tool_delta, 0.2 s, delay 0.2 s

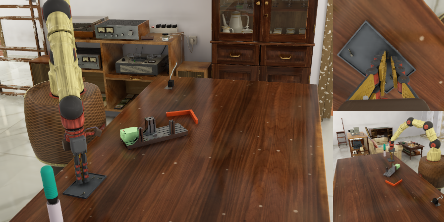R -345 785 1257, 0 100 0, -45 0 90, 10. Base. Camera 809, -2 39 92, 100 4 0

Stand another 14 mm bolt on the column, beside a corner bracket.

R500500502 B500500500
